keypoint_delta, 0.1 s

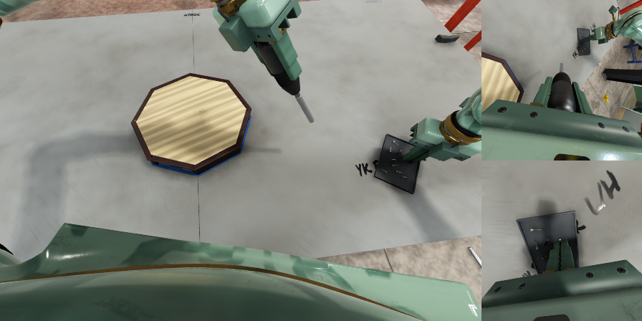R 446 473 232, 0 100 0, 91 0 -42, 2. L 69 232 277, 57 82 -8, 56 -45 -70, 36. Base. Camera 488, 0 90 43, 100 0 0

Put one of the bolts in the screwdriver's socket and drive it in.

R500500500504499498495499502 L500499500487510515512490485 B500500500
